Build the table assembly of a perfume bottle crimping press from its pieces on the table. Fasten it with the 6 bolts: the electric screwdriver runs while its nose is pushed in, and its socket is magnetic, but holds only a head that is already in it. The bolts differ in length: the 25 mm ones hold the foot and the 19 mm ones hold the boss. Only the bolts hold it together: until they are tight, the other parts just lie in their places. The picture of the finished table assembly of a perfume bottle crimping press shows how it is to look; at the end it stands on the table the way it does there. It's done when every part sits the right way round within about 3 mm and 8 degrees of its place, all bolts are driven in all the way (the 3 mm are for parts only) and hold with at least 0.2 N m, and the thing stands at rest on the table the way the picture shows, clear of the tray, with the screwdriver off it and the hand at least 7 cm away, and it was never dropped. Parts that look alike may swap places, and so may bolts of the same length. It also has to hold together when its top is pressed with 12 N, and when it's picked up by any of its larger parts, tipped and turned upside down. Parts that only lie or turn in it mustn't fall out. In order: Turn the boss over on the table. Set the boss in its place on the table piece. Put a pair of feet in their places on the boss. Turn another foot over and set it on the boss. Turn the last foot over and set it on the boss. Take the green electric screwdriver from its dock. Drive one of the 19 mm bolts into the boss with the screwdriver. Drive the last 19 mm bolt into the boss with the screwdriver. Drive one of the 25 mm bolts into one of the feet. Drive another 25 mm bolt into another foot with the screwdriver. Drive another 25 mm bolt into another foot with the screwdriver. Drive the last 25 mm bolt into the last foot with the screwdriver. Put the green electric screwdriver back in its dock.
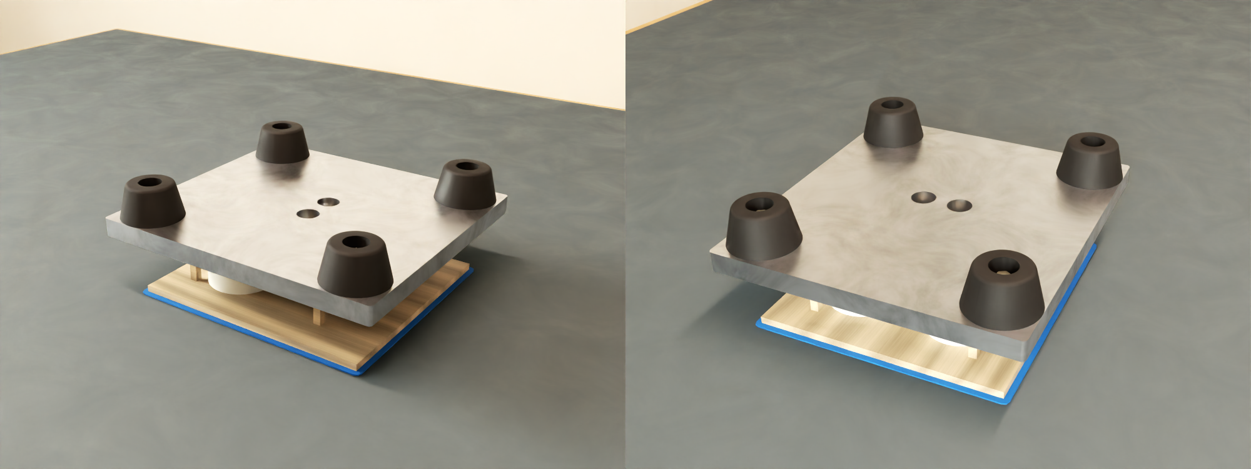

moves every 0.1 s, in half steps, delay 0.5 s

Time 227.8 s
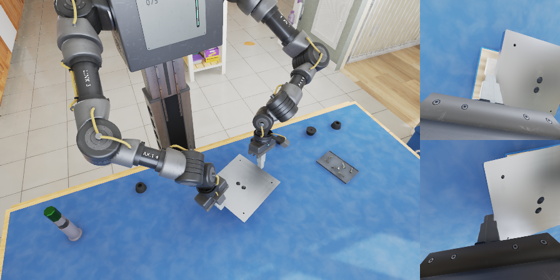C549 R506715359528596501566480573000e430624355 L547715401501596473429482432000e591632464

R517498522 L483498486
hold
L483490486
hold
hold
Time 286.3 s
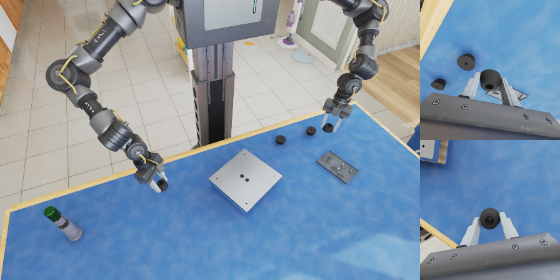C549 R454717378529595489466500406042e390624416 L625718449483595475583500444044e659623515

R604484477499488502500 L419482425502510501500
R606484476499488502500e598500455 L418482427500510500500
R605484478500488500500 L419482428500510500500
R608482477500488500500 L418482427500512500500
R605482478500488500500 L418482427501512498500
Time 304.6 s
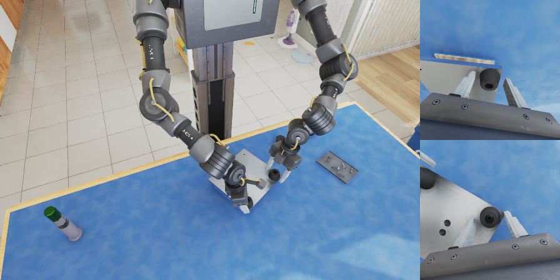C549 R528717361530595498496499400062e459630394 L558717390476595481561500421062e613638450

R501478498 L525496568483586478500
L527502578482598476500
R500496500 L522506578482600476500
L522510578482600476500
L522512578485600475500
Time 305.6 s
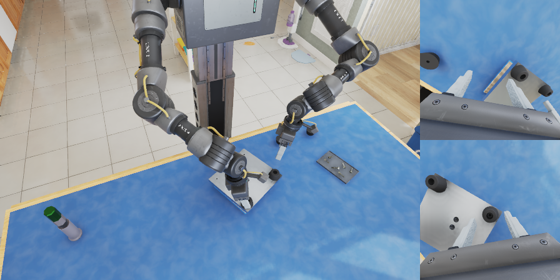C549 R528708360531595498496499400062e456627392 L567711416483597483447476418076e631631458

L522508570492598477500
L518518561493584480500
L513530549495566485500
L509540533498542492500
L508546518500522496500
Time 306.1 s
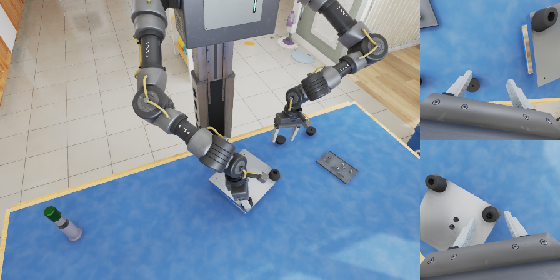C549 R528708360531595498496499400062e456627392 L573713435489598484401488495076e639627463

L503538506499508497500
L501526503
L499512502
hold
hold
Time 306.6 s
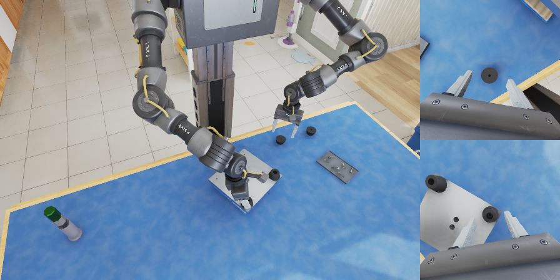C549 R528708360530595498496499400062e456627392 L577721446492599485410500544076e641630469

L500500500
hold
hold
hold
hold
hold
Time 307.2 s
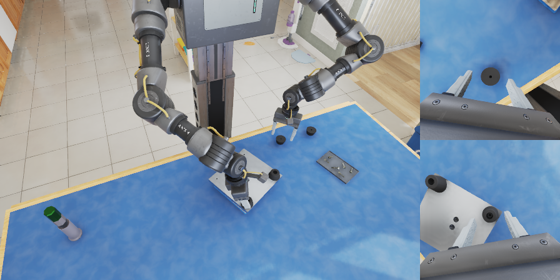C549 R528708360530595498496499400062e456627392 L577725446493599485411501545076e640632471

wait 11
L500504500
L500510500
L500518500
L499520502
L499520502
L499518502
L499514502
hold
L502502501
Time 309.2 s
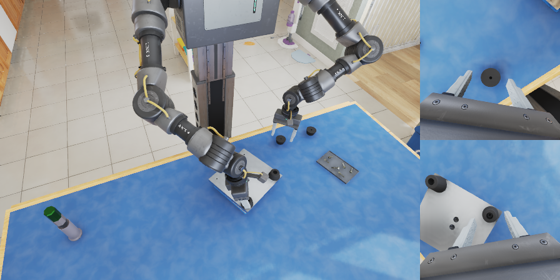C549 R528708360530595498496499400062e456627392 L577727446493599485411501545076e640634472

hold
hold
hold
hold
hold
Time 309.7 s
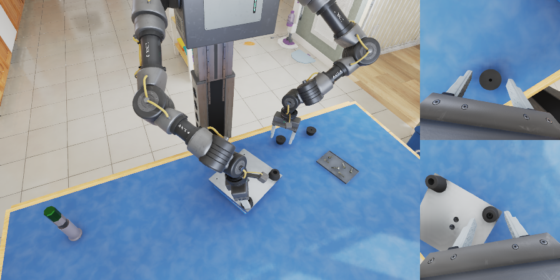C549 R528708360530595498496499400062e456627392 L577730447493599485411501545076e639635473

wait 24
L499500502500500500460
L499500502500500500460
L500500500500500500460
L500500500500500500460
L500500500500500500460
L500500500500500500460
L500500500500500500490
L500500500500500500490
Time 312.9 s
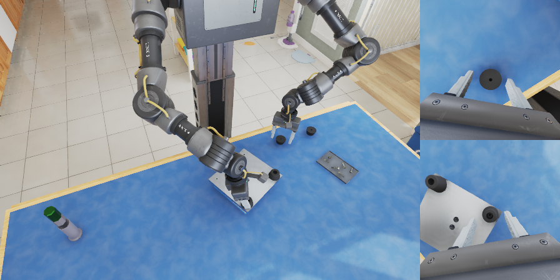C549 R528708360530595498496499400062e456627392 L577730447493599485411501545058e639635473

R500500500501500498500 L500498500500500500490
R501494505502500492500 L500492500
R502486513504498486510 L500484500e505488491
R502470524507492472500 L497468498499500502500
R502454536510488455500 L492452493500498504500
R500436548514486441500 L487438483496492514500
R497422556514486432500e384528537 L480428470492486526500
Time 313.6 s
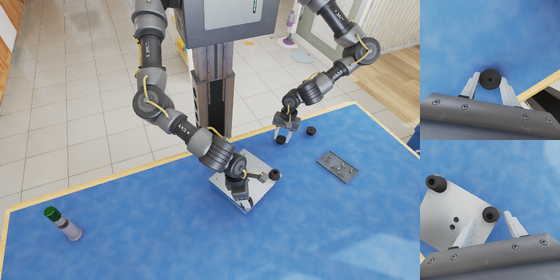C549 R528708361532595499496500400062e455627392 L577730447493599485411500545044e639635473

R496414562515484426500 L471420458489476540500
R495414564515484423500 L462414446485470554500
R493414563515486423500 L454410439486468564500
R489412563513488422500 L450406434488468569500
R484410560513490422500 L447402432490470573500
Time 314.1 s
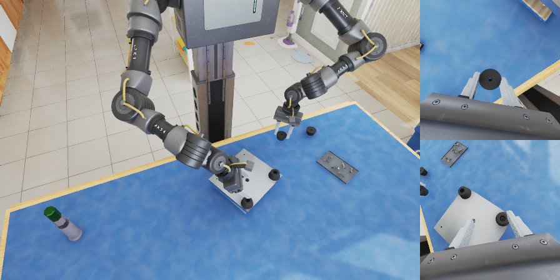C549 R528695370566574510507508401072e433633397 L574717444484597481409493540044e644629473

R480410558513490422500 L446400429494472575500e510502534
R481416549511492430500 L450402431498476575500
R485424542508494438500 L451404432502480577500
R491446532506496453500 L456404435504484576500
R496466523506498469500 L460402437506488577500
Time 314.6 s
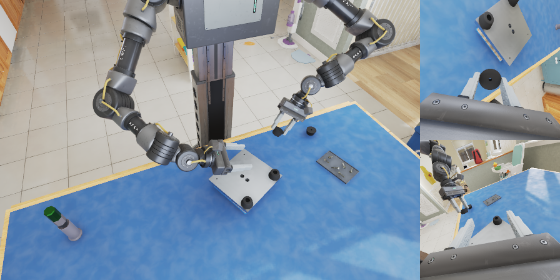C549 R526673386595518525524507403072e416642412 L563694429445575464417448518044e653625486

R503484515505498484500 L463408444506492570500
R511494509502500492500 L466424450506496561500
R525500510 L475444463505498547500
R539500513 L486464476504498530500
R546500517 L494482490501500514500
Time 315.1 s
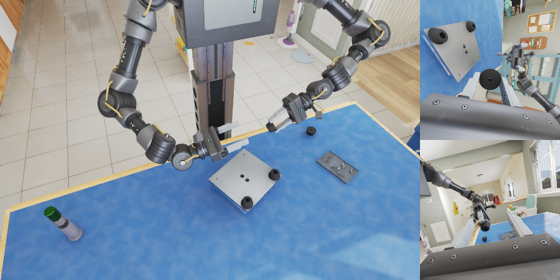C549 R523658396592473529530500405072e415650422 L550670412416529454465407505044e650630488

R547498518 L499494497
R536500514 L502500501499500502500
R523500509
hold
R502500501 L497500501
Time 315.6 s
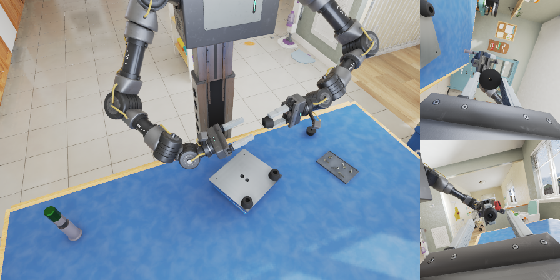C549 R530657399591469529530500405072e420653423 L545657404412501453499400500044e644637486

hold
hold
hold
hold
hold
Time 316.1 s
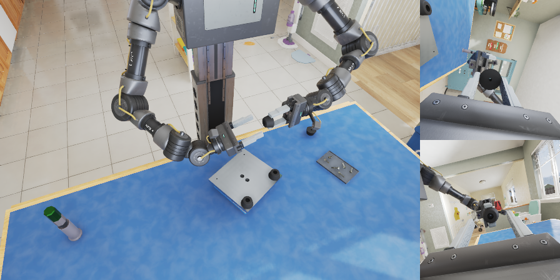C549 R536657401591469529530500405072e424655423 L545657404412500453500400500044e644637486

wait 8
R503500502
R507500504
R515500506
R524500507
R532498509499498502500
R532498512
R530498513
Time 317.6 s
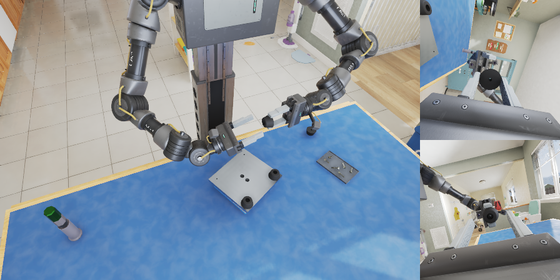C549 R536657401591469529530500405072e425655423 L545657404412500453500400500044e644637486

R525500510
R517498507
R510500503
hold
R502500501
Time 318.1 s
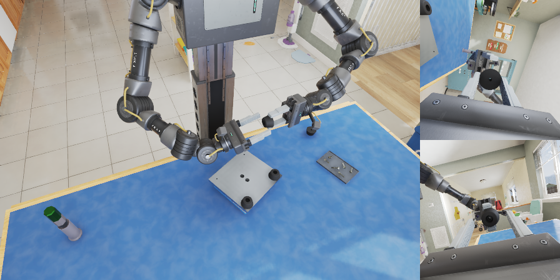C549 R544657403591470530531500405072e430656423 L545657404412500453500400500044e644637486

hold
R500500500500500500460
R500500500500500500460
R500500500500500500460
R500500500500500500460
R500500500500500500460
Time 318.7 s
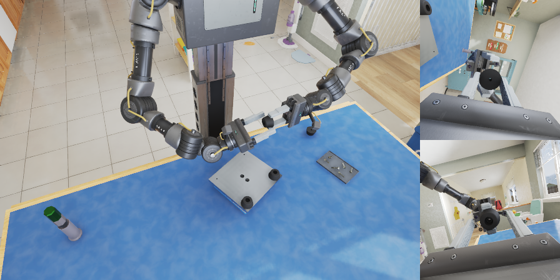C549 R546657404591470530531500405072e432657423 L545657404412500453500400500044e644637486

R498500499500500500490
R500500500500500500490
R500500500500500500490
hold
hold
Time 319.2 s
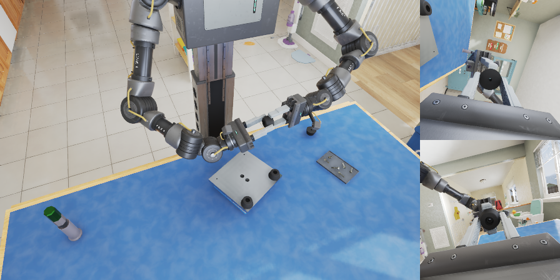C549 R546657404591470530531500405043e432657423 L545657404412500453500400500044e644637486

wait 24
L500500500500500500525
hold
hold
hold
hold
R496500500 L508500502
R492500498 L518500506
R482510494499500509500 L540500511
R470522492497502521500 L563498518e534468529
R458542485492504537500 L584498526
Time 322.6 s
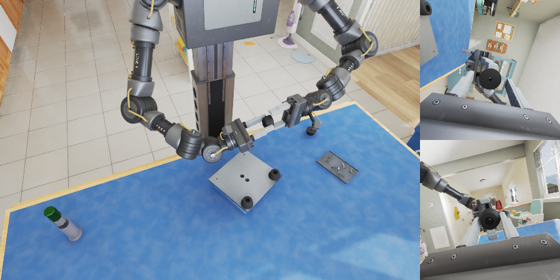C549 R546657404591470530531500405043e432657423 L545657404412500453500400500069e644637486

R449562480490504552500 L594500534
R444576477490506566500 L591502534
R441584478488508572500 L582500529
R440584477487510574500 L560500521
R434582474488512576500 L539500513
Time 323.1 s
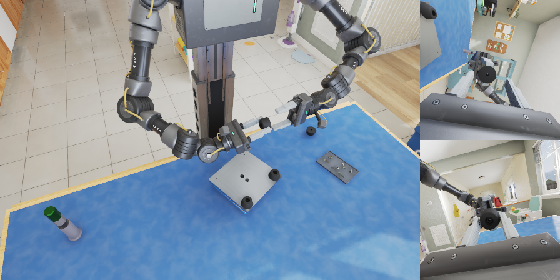C549 R542660403593479529530502405043e425654422 L555657406412500453500400500069e650632492

R432580470487512578500 L521500508
R430580469485514577500
R432580470485514574500
R430580473483516573500
R435578476486514564500
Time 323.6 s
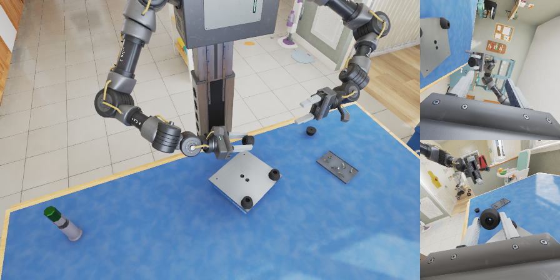C549 R527680397590537522520509402043e412643415 L575657413412500453500400500069e657624502

R446576482489512551500
R463568488492508534500
R479560492495504520500
R491544499
R495530501
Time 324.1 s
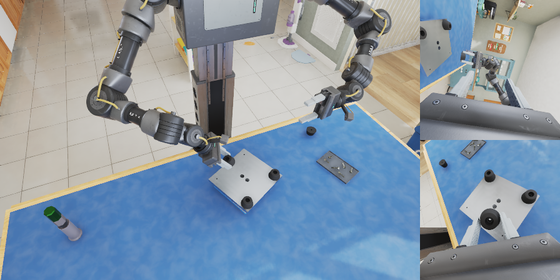C549 R509700390551586505502505400043e417637406 L576657414412500453500400500069e657624503

R496514502
R499504502500500500500
hold
R502500501
hold
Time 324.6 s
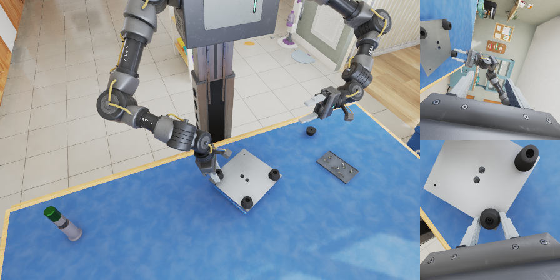C549 R502715388531595499496500400043e422639406 L576657414412500453500400500069e657624502

hold
hold
hold
hold
hold
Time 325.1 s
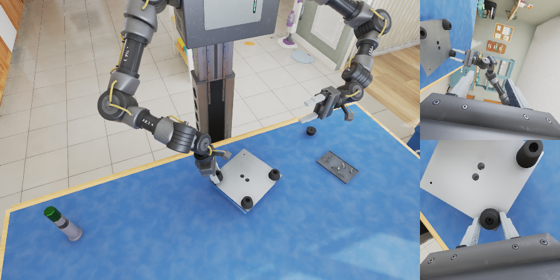C549 R502716388531595499496500400043e422640406 L576657414412500453500400500069e657624502

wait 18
R498502499
R498506499
R498508499
R498508499
R498506499
R498504499
R498502499
hold
hold
R500500500
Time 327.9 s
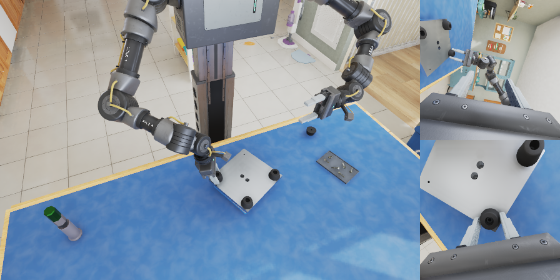C549 R501717388531595499496500400043e422640407 L576657414412500453500400500069e657624502

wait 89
R500500500500500500519
hold
hold
hold
R500498500 L501504503501500498500
R498492499 L504512509499500490500
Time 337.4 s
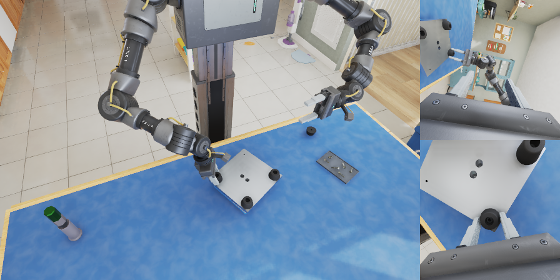C549 R501718387531595499496500400043e422640407 L576657414412500453500400500069e657624502

R498484499 L511526520497500477507
R499474502 L522544534496500463500
R499468502e496482486 L535564548493502448500
R501464503 L545578558493506436500
R500466500 L551584564494510427500
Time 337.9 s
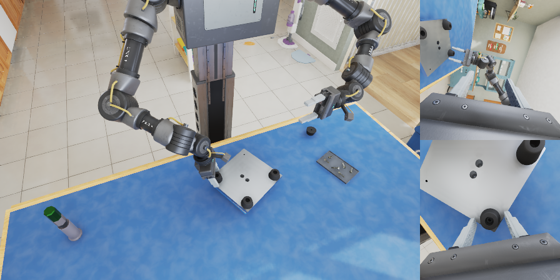C549 R501718387531595499496500400062e422640407 L577658414412501453499400500069e658623503

R500476500 L552584565495514425500
R499484497 L556586567497518425500
L558586568501522427500
L562586573503524428500
L565582572506528430500
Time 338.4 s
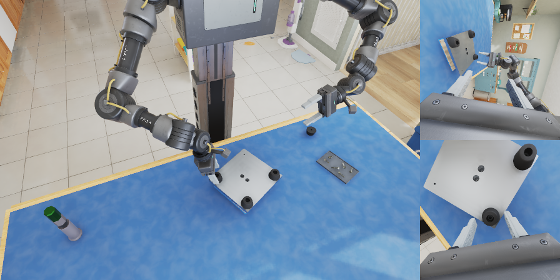C549 R501711388531595499496500400062e421636404 L585672425418534454459409506076e663613509

L565582572510532432500
L561582570513534434500e496510475
L553582568515532439500
L542576555514526452500
L530574543511518465500
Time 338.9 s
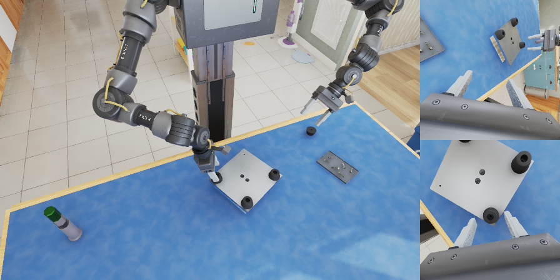C549 R501708387531595499496500400062e421636403 L601696444452581466412457522076e665607512

L517566526508510479500
L508554514504506489500
L502536504502502497500
R500500500 L501522503
L500510500
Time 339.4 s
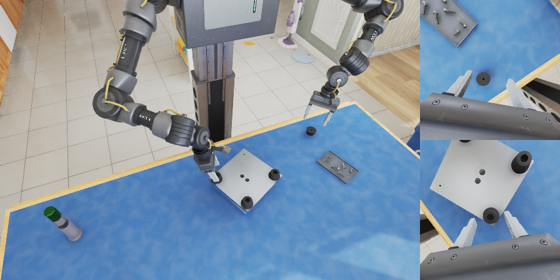C549 R501708387531595499496500400062e421635403 L615716459488598483410497543076e663613507

hold
hold
hold
hold
hold
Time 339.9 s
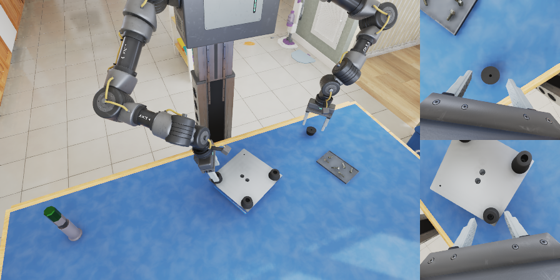C549 R501708387531595499496500400062e421635403 L616725461492599485411500546076e660618505

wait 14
L497504501
L497510501
L497518501
L499522502
L499522502
L500518500
L498512499
hold
